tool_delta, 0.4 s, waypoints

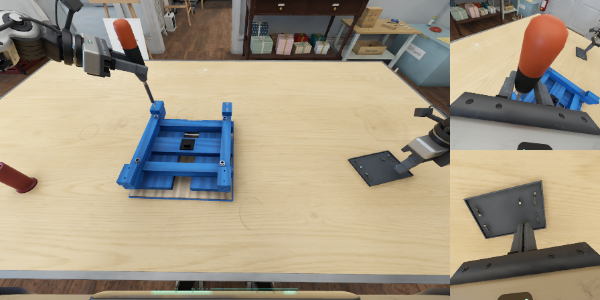R 504 421 263, 0 100 0, 97 0 25, 2. L -225 228 462, 76 49 43, 50 0 -87, 36. Base. Head 0 52. Camera 453, 0 79 62, 100 0 0

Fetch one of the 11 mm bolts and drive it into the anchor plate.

R500500500500500500499 L505498499500500500490
